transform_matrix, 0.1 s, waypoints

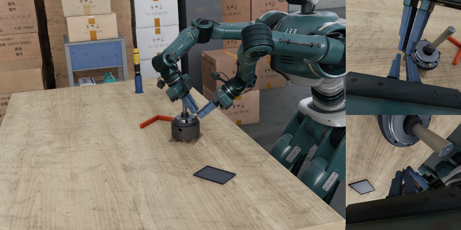R 466 -4 144, -48 12 -87, -64 -73 25, 7. L 439 4 125, 75 -21 -62, -26 -97 0, 14. Base. Camera 886 1498 660, -21 -92 -32, -97 24 -6
right matrix: 0.598 -0.640 -0.484 0.466 -0.677 -0.726 0.123 -0.004 -0.430 0.254 -0.867 0.144; gripper: 0.007
left matrix: 0.602 -0.262 0.755 0.439 -0.160 -0.965 -0.207 0.004 0.783 0.004 -0.623 0.125; gripper: 0.014
base: 0.000 0.000 0.000

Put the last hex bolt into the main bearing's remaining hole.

right matrix: 0.604 -0.638 -0.478 0.474 -0.672 -0.730 0.125 -0.007 -0.429 0.245 -0.870 0.163; gripper: 0.000
left matrix: 0.602 -0.262 0.755 0.430 -0.160 -0.965 -0.207 0.007 0.783 0.004 -0.623 0.136
